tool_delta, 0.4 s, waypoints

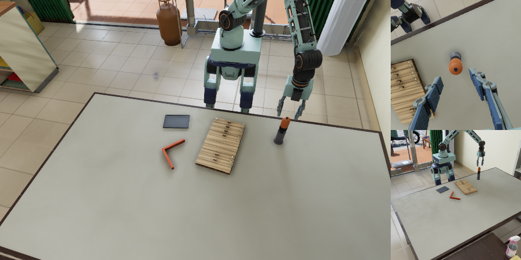R 352 793 666, 1 100 0, 93 0 -36, 61. Base. Camera 1025, -6 80 60, 100 8 0

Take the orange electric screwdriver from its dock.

R510502574500500500499 B500500500
